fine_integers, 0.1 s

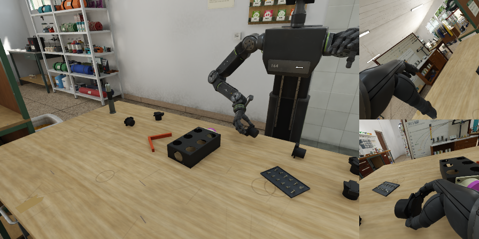R 394 -89 74, 25 75 -61, 95 -31 1, 57, tips 13 5 105, 20 74 105, 6 75 105, -9 36 47, -19 35 43. L 556 204 460, 41 -29 -86, -71 49 -50, 81, tips 13 10 103, 18 -89 104, 3 -90 105, -11 -90 102, -24 -88 86. Base. Camera 1340 190 577, -73 -54 -42, -58 82 -5
39367,-8882,7403,-19728,-14315,-9733,5674,1316,502,10477,1959,7422,10547,557,7450,10527,-894,3575,4675,-1857,3544,4282,55573,20417,46010,-13039,25039,-6798,8060,1262,1033,10330,1771,-8904,10425,333,-8954,10525,-1053,-9012,10210,-2365,-8788,8574,0,0,0

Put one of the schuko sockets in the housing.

41802,-11593,12055,-18768,-17271,-7167,4186,1461,2611,10281,1879,6277,10530,541,6300,10397,-911,3590,4646,-1822,3548,4292,55662,20352,45960,-13042,25050,-6780,8060,1261,1032,10331,1775,-8904,10425,332,-8954,10525,-1056,-9012,10210,-2368,-8787,8574,-2,0,-1
